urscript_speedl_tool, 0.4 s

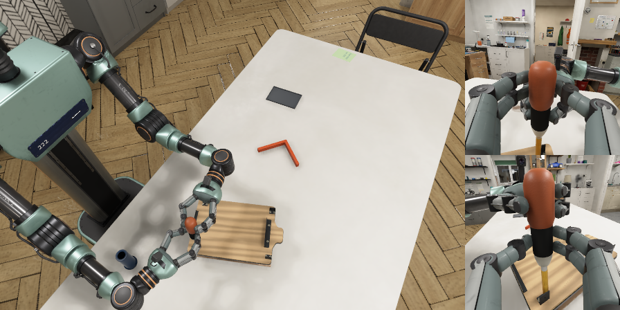R -168 883 311, 66 5 75, 75 -1 -66, 22, tips 0 -20 145, 12 19 146, -12 19 146. L -162 837 322, -37 -5 -93, -93 0 37, 26, tips 0 21 144, 12 -22 146, -12 -22 146. Base. Camera 1088, -4 83 56, 100 5 0

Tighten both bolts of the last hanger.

speedl(in_tool([0.000, 0.000, 0.000, 0.00, 0.00, 0.00]), a=5) # right
rq_move(240) # right
set_thumb([0.000, -0.012, 0.009]) # right
set_index([0.000, 0.013, 0.009]) # right
set_middle([0.000, 0.014, 0.007]) # right
speedl(in_tool([0.000, 0.000, 0.000, 0.00, 0.00, 0.00]), a=5) # left
rq_move(231) # left
set_thumb([0.000, 0.000, 0.000]) # left
set_index([0.000, 0.000, 0.000]) # left
set_middle([0.000, 0.000, 0.000]) # left
set_base([0.000, 0.000, 0.000])
